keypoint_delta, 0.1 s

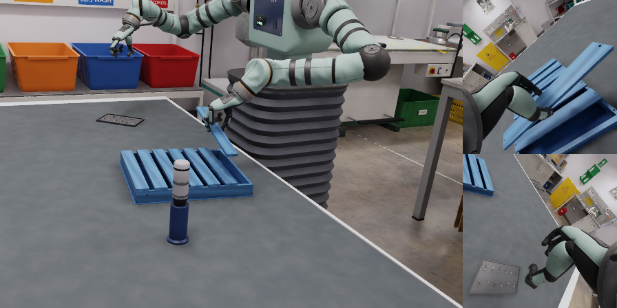R -353 332 1781, 2 100 -3, -61 -1 -79, 29, tips 13 11 91, 13 68 91, 5 36 62. L -7 430 1367, -10 98 16, 93 3 37, 17, tips 13 -19 104, 13 -59 105, 6 -38 52. Base. Camera 567, 3 35 94, 100 -9 0

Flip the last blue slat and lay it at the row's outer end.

R505506503496501509492501502t500500500i500500500m500500500 L524531504501502470528504482t501491498i502509498m500500500 B500500500
